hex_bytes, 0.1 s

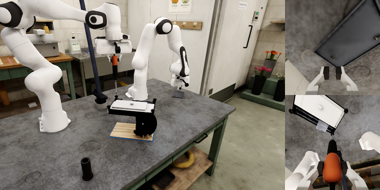R -157 212 975, 1 100 -3, -94 0 -35, 34. L 372 601 1530, 0 100 0, -90 0 -44, 14. Camera 649, 1 41 91, 100 -2 0

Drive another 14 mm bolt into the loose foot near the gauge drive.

7EE802847800800800FF882B7F8858800800800D47
